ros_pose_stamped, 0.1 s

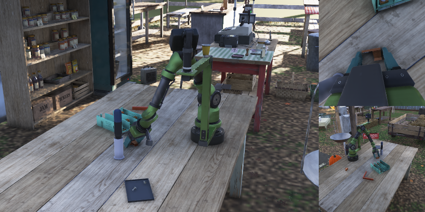R 317 211 20, 52 -30 -80, -50 -87 0, 62. Camera -346 1702 771, 32 -89 -33, -94 -34 1
pose: {position: {x: 0.3169, y: 0.2110, z: 0.0205}, orientation: {x: 0.916, y: -0.244, z: 0.308, w: 0.083}}
gripper: {position: 0.0624}

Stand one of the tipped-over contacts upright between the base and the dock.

pose: {position: {x: 0.3169, y: 0.2109, z: 0.0205}, orientation: {x: 0.916, y: -0.244, z: 0.307, w: 0.083}}
gripper: {position: 0.0224}
